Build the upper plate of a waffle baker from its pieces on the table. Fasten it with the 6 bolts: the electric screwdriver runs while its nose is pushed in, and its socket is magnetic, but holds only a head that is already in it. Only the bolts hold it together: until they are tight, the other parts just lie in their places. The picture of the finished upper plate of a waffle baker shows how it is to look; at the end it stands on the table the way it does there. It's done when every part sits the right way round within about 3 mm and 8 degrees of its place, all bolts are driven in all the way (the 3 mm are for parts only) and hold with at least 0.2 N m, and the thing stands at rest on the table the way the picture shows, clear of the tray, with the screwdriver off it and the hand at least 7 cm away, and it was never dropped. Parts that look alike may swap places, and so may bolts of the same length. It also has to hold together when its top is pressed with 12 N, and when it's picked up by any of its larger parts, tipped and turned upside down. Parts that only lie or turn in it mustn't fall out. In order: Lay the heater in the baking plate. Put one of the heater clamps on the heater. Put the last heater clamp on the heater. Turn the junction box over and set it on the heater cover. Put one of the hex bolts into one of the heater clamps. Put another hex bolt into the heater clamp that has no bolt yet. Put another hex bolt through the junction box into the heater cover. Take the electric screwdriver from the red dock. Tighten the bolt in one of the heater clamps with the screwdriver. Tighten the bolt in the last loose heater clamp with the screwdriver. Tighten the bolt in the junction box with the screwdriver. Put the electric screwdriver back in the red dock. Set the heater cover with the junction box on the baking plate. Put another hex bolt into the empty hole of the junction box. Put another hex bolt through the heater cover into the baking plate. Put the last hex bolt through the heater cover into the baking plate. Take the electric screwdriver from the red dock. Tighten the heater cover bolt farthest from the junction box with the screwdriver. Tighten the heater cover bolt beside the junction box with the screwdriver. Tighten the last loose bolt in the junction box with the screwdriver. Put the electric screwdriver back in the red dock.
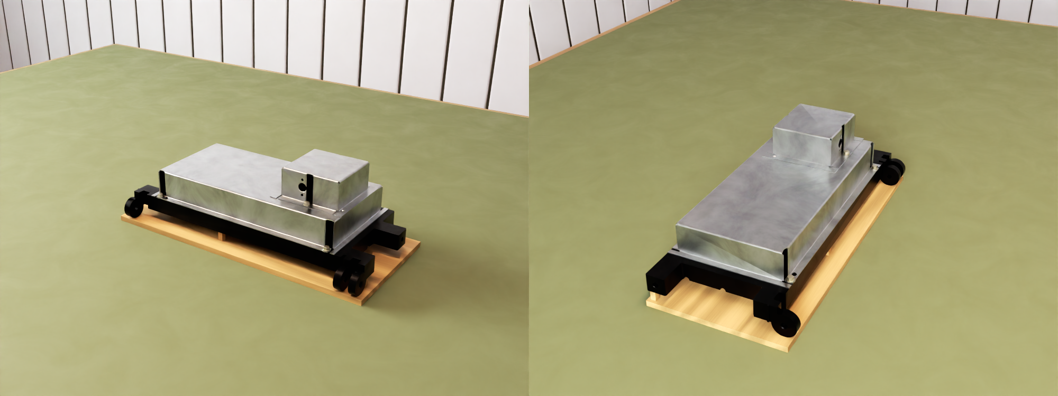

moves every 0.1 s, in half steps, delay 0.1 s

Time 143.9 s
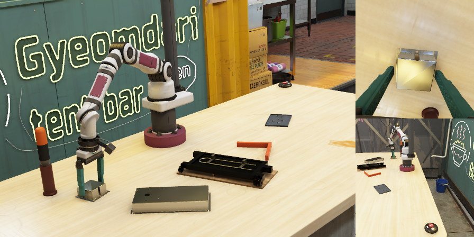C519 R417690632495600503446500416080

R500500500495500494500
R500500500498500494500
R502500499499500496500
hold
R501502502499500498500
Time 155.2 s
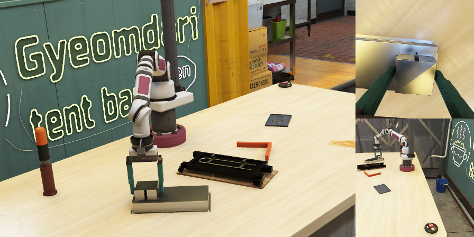C519 R465684609500600500400500508079

hold
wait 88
R500488500
R498468501
R508448506500492500500
R521436516502482499500
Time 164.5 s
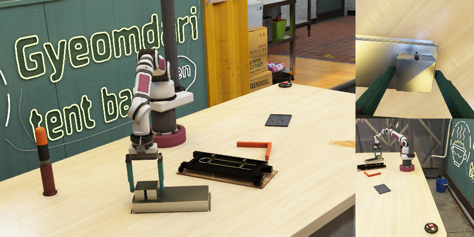C519 R465680609500600500400500508079

R544448531503472497500
R568476548506466498500
R585498559506460498500
R587506565506460498500
R590506566507460496500
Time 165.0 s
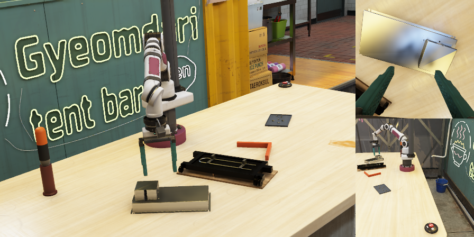C519 R480672620501600502402501479079

R592506564506458495500
R593506563506458495500
R592506561506460495500
R592506561506460495500
R591504560505460493500
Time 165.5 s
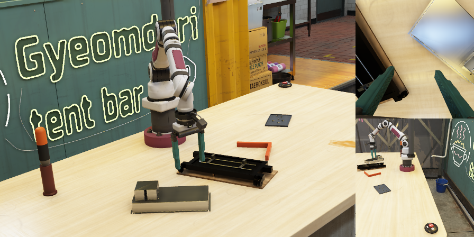C519 R504673636502600507416505446079

R589504561505460493500
R589504561505460493500
R591502563505460493500
R589500567505460491500
R587500571505460491500
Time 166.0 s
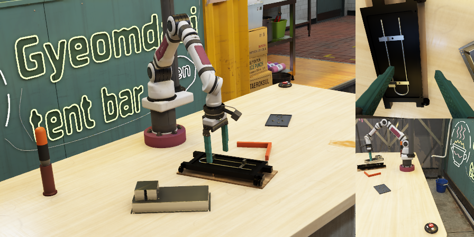C519 R527674651503599511441510420079

R584500573505460491500
R582502578504460492500
R582504580505460491500
R578506586505460491500
R574506590505460491500
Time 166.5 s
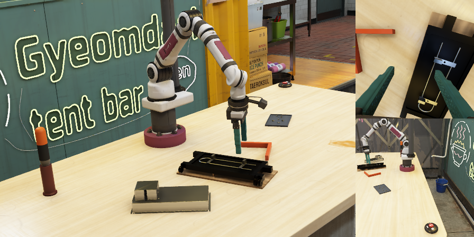C519 R548674670505599515474516405079

R568506592504460489500
R564506593504460489500
R560504595504460489500
R556502596504462489500
R552502597504462489500
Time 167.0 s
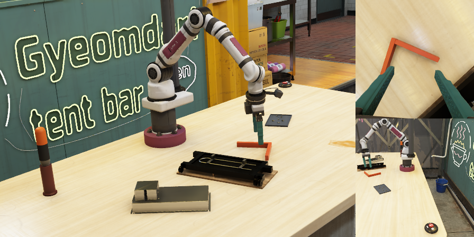C519 R565676694507598519510518402079

R549502600504460489500
R544502604504460489500
R538504606504460489500
R534504607504460489500
R532504608505462488500
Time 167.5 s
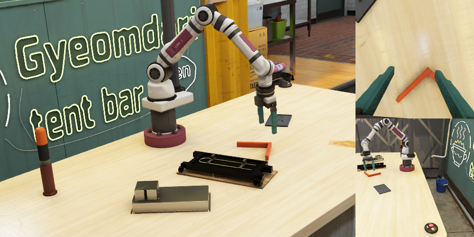C519 R577677720507597523545517412079

R534502607504462486500
R532504605504460486500
R534504604504460486500
R532506605504462486500
R532504605504462486500
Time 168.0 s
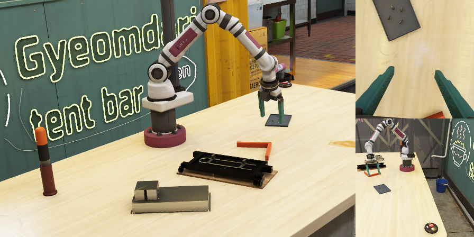C519 R585678747509596527574512434079

R534502604503462485500
R536502603503462485500
R537504599503464487500
R531510581502472490500
R520516556504482492500
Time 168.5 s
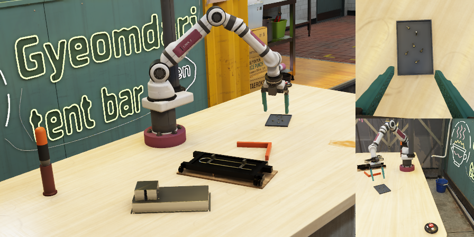C519 R595679773510595531592503462079

R511520530502490493500
R506520513
R502516506
R501510502
hold
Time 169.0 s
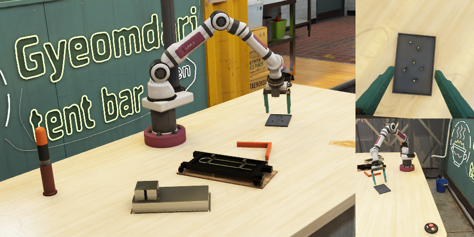C519 R597683778511594532595500468079

hold
hold
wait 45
R497500503510502502460
R492500506524504507460
R489500512540508508460
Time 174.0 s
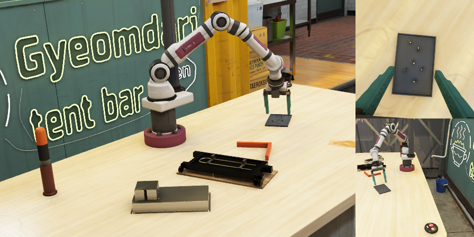C519 R596683779510592537594503467079

R487500513558514507460
R489498515567520502460
R492494512567528494464
R495492509562536488500
R497494505553544482500
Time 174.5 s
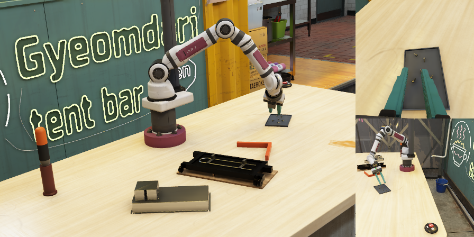C519 R593683782520563575588523458012

R498498501539548478500
R498502494522550474500
R498506491504548471500
R500508490489544470500
R498512491481532477500
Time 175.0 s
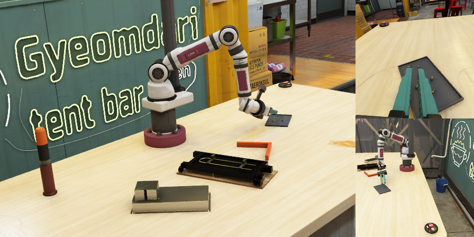C519 R593683782563536569569516429011

R495516494482520484500
R493518498487510490500
R494516499
R497516500
R500514500
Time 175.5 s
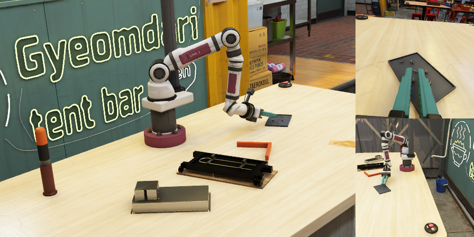C519 R591687780575536556559501420011

R500510500
R500508500
R500506500
hold
R500502500
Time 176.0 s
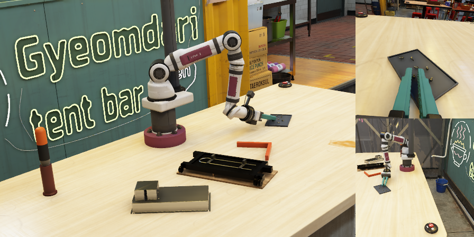C519 R591689780575536556559501420011

hold
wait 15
R500502500
R500504500500496500500
R500504500
R500504500
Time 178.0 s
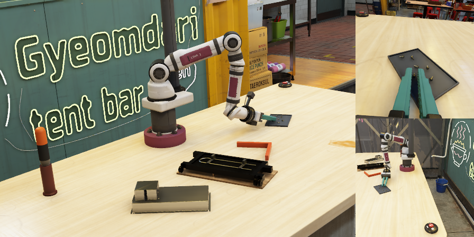C519 R592690780574536557561501421011

R500504503
R500504503
hold
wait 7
R500500500500500500497
hold
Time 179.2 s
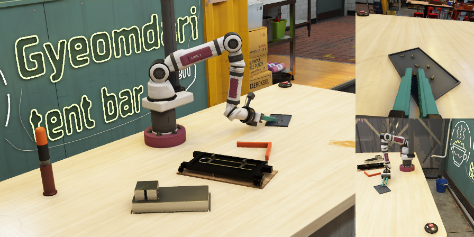C519 R592691781574536557561501421011

hold
R500500500500500500497
hold
hold
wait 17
R499490498496498498500
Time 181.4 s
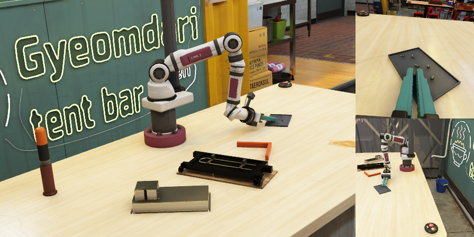C519 R592691781574536557561501421006

R497472497488494495500
R491462476471488490500
R481464448453478484500
R475472425441470479500
R469484412436466475500
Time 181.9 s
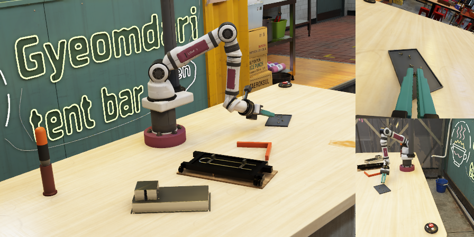C519 R588683771570545555570471435006

R466492406435462478500
R467494403437460480500
R465494401437458480500
R465496404438456481500
R465498401440454484500
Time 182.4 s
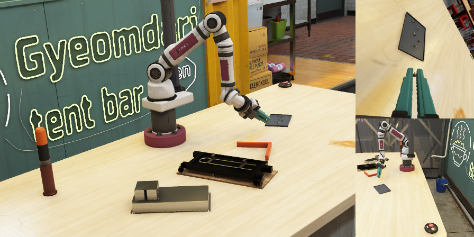C519 R579680747562562549574434490006

R466498399440452484500
R464498397442448486500
R466500396443446487500
R466498396446444488500
R463498396447442489500
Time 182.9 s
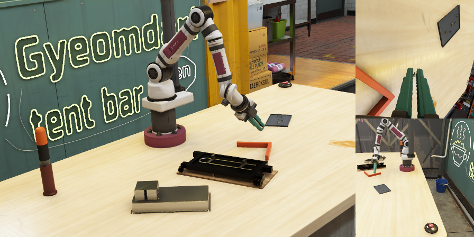C519 R570679721550576540553436555006

R464496397448442491500
R464494400451440494500
R463494401454438494500
R461496402455436496500
R461496402457434499500
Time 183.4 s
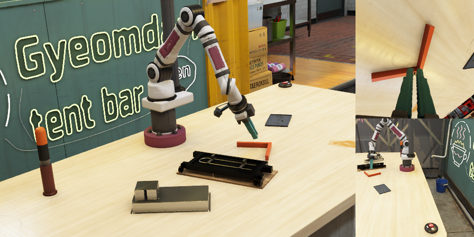C519 R560678695537588530506466594006

R461496400459432500500
R463496398462432501500
R463494398466432502500
R462492397467430504500
R462492397468428505500
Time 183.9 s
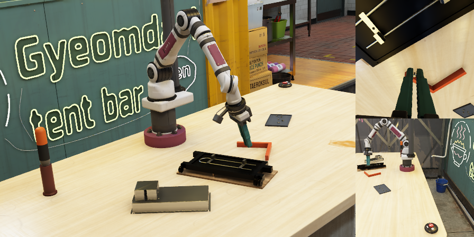C519 R549676670522596519448495585006

R466494406472434507500
R471498420478444508500
R478506438482456507500
R483514454488470505500
R489520470493482504500
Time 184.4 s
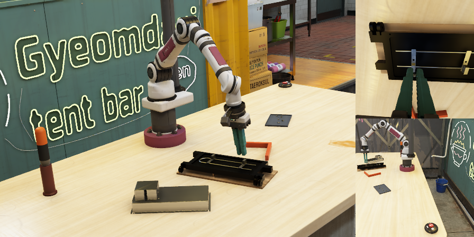C519 R542677651511599510416504554006

R494522484
R498520491
R500516497
R500510500
R500506500
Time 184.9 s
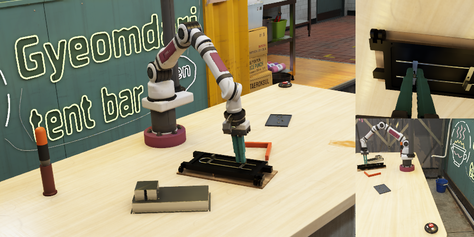C519 R542681649510599509414504551006

R499504498
R499504498
hold
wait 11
R501502502
R503504500
